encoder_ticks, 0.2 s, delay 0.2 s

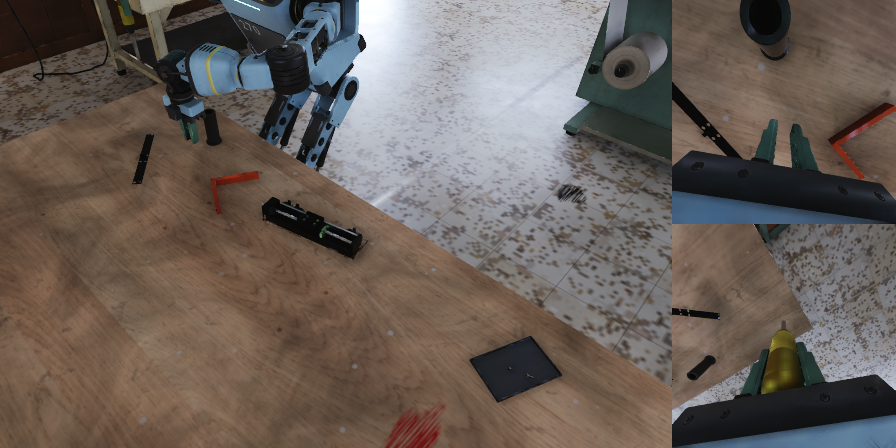R joints 144 63 -87 121 -67 105 82, 398 -290 303, 0 0 -100, -35 -94 0, 35. L joints 117 34 -96 101 87 -84 74, 508 147 87, -1 1 -100, -12 99 1, 19. Torso joints 374. Base. Camera 1100 1266 879, -53 -50 -68, -69 73 1
3687,2763,1056,3422,1285,3243,2976,35,3384,2437,960,3195,3041,1093,2886,19,374,0,0,2048

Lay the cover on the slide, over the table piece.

3691,2761,1059,3420,1289,3246,2977,25,3375,2257,958,2962,3053,1104,2529,19,372,0,0,2048
